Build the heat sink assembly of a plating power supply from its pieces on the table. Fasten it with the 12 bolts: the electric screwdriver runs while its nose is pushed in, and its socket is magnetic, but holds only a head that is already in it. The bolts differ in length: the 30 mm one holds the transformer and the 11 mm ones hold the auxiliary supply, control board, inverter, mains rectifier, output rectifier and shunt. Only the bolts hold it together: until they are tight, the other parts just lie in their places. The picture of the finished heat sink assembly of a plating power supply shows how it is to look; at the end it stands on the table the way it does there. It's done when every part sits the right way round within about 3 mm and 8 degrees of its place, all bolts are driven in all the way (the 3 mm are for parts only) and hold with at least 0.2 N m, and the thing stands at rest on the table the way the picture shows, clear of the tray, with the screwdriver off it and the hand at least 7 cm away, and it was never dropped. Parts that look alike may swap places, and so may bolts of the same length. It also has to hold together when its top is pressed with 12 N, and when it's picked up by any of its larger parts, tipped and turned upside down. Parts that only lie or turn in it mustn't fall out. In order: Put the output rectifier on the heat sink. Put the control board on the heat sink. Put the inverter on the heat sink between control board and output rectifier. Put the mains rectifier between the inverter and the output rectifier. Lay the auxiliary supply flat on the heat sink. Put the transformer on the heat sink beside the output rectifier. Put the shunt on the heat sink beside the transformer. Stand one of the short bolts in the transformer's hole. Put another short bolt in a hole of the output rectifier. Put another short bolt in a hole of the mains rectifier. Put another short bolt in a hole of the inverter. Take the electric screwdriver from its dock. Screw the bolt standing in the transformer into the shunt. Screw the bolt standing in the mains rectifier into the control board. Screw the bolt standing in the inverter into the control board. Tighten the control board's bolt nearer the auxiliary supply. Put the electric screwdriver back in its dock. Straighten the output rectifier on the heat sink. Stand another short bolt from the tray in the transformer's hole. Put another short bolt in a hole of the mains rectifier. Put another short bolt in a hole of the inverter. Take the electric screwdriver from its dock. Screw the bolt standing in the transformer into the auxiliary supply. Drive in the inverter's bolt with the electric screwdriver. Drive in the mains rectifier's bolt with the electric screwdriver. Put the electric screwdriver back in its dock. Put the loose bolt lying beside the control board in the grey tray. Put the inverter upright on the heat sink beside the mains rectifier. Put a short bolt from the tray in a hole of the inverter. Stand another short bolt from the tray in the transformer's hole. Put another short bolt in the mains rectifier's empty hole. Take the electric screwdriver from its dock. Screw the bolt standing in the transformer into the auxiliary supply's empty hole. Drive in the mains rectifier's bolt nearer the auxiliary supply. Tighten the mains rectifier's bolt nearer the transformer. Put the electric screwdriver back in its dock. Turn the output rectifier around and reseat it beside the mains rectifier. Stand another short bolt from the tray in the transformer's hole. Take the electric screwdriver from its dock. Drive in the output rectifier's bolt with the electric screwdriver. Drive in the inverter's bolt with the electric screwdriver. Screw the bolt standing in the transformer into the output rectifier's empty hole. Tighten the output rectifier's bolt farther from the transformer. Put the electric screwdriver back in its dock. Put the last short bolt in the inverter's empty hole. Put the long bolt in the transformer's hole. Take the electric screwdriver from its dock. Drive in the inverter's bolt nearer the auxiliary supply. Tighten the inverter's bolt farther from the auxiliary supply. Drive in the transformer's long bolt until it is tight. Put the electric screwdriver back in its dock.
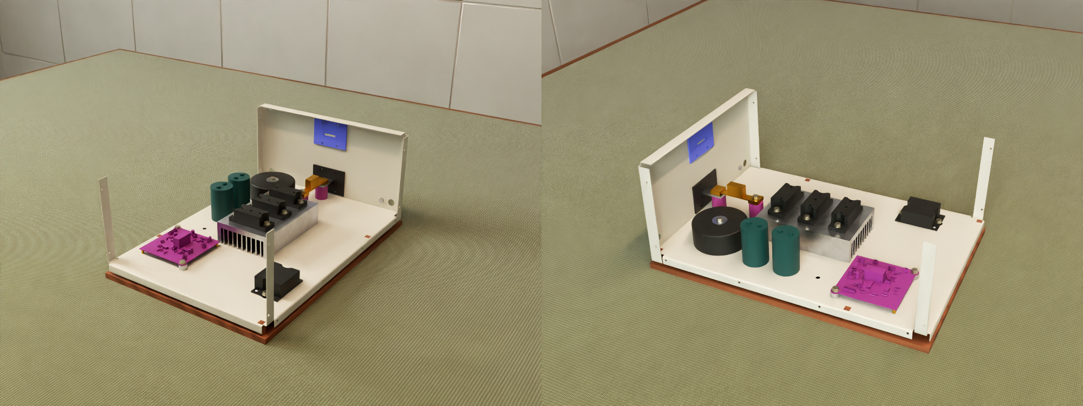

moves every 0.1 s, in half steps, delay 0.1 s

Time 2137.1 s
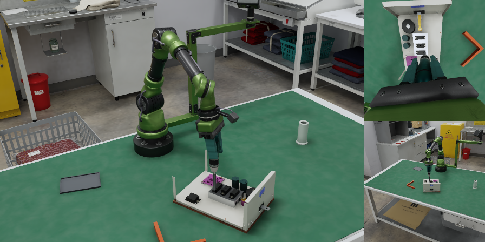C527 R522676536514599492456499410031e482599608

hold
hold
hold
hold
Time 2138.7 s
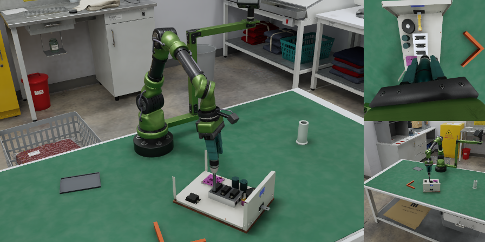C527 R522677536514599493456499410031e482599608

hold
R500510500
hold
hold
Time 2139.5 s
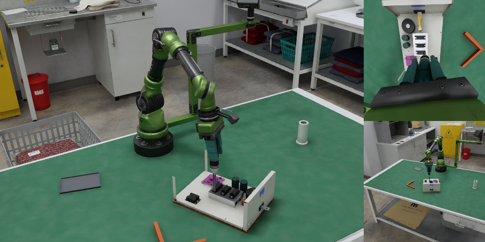C527 R522677536514599492457499410031e482599608

hold
hold
hold
hold
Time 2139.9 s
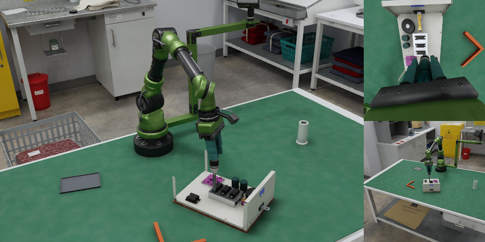C527 R522677536514599492456499410031e482599608

hold
hold
hold
hold
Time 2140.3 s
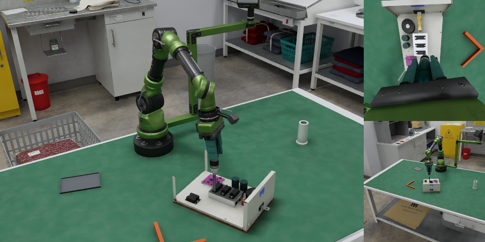C527 R522677536514599492456499410031e482599608

hold
hold
hold
hold
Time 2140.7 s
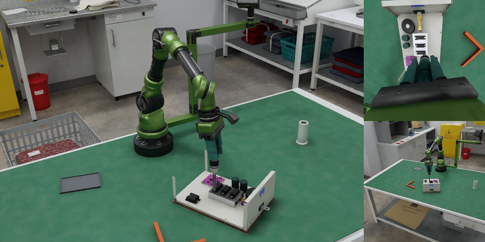C527 R522677536514599492456499410031e482599608

hold
hold
hold
hold
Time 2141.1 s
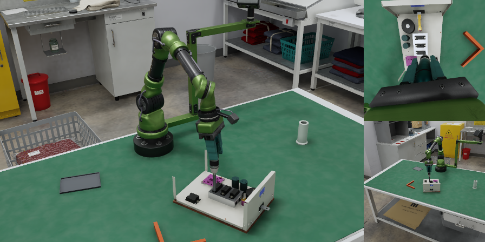C527 R522677536514599492456499410031e482599608

hold
hold
hold
hold
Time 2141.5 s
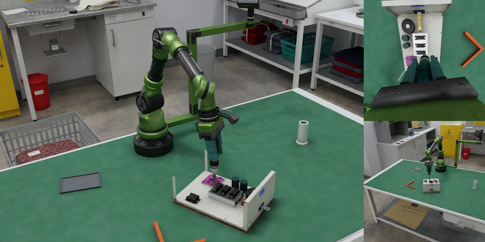C527 R522677536514599492456499410031e482599608

hold
hold
hold
hold
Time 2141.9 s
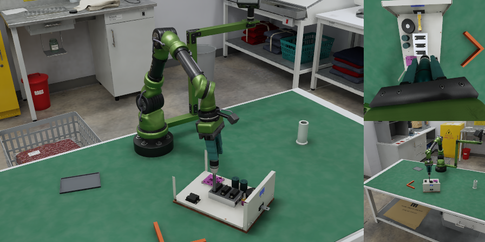C527 R522677536514599492456499410031e482599608

hold
hold
hold
hold
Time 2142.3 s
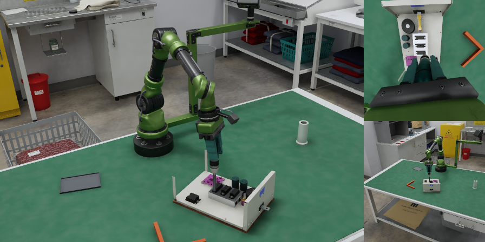C527 R522677536514599492456499410031e482599608

hold
hold
hold
hold
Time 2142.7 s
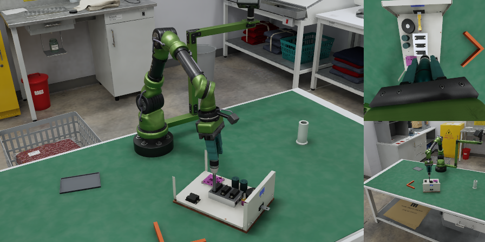C527 R522677536514599492456499410031e482599608

hold
hold
hold
hold
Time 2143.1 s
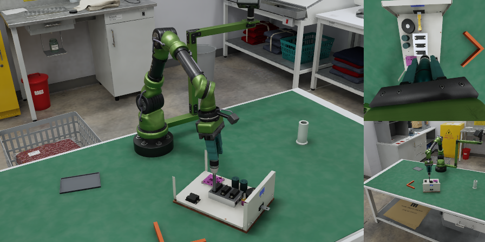C527 R522677536514599492456499410031e482599608

hold
hold
hold
hold
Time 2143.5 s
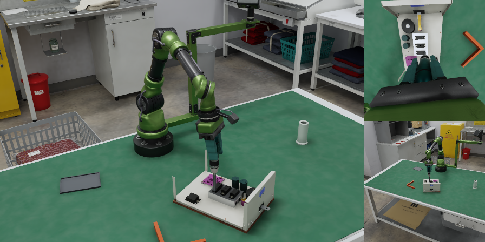C527 R522677536514599492456499410031e482599608

hold
hold
hold
hold
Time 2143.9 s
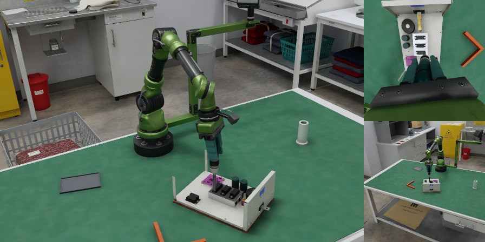C527 R522677536514599492456499410031e482599608

hold
hold
hold
hold
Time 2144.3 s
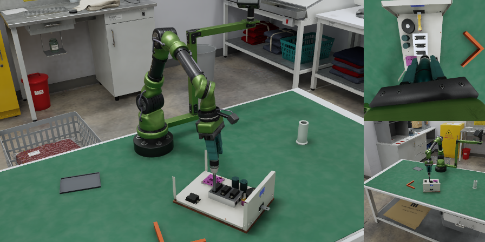C527 R522677536514599492456499410031e482599608

hold
hold
hold
hold
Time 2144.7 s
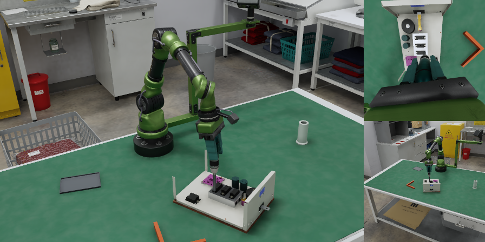C527 R522677536514599492456499410031e482599608

hold
hold
hold
hold
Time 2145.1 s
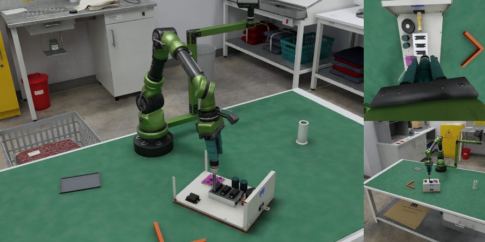C527 R522677536514599492456499410031e482599608

R500508500
R500504500
R500500500
R501494498
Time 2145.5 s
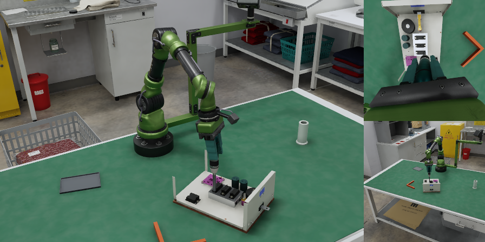C527 R522677536514599492456499410031e482599608

R500488500
R500480500
R501472502
R505474506
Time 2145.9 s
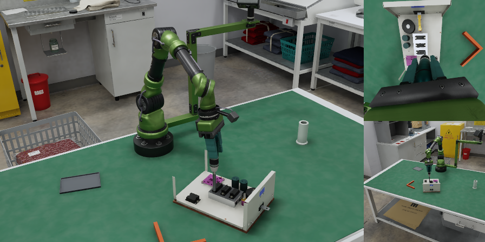C527 R522675536514599492456499410031e482599608

R509478513
R510480522
R514482531
R520482537499500502500
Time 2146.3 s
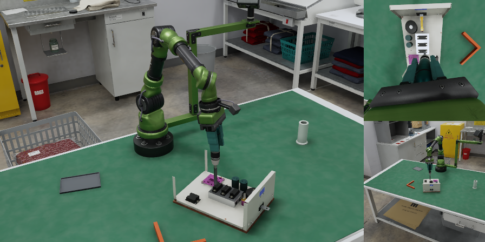C527 R524670538513599492456499410031e480598611

R518486530
R511490518
R504494507
hold
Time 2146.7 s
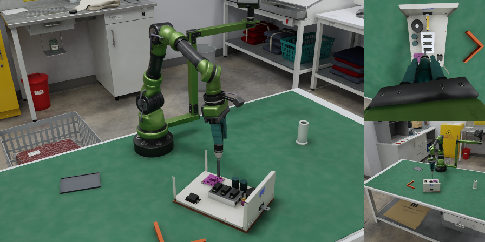C527 R527667544513599492456498410031e479596614

hold
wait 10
R500500500
R501506498
R502514499
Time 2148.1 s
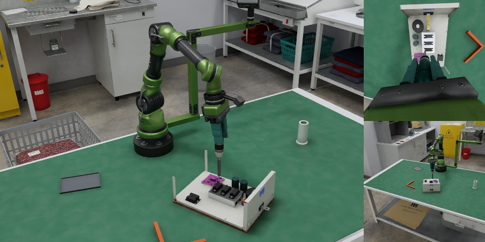C527 R527668545513599492456498410031e479596614

R504520499
R504520499
R504516499
R502508499
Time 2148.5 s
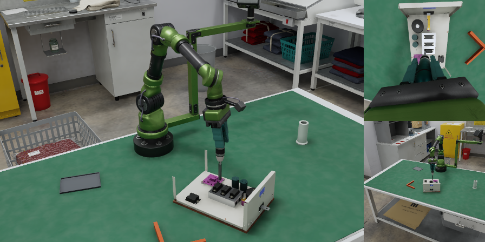C527 R528672544513599492456498410031e480597613

hold
hold
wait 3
R500502500
R500504500
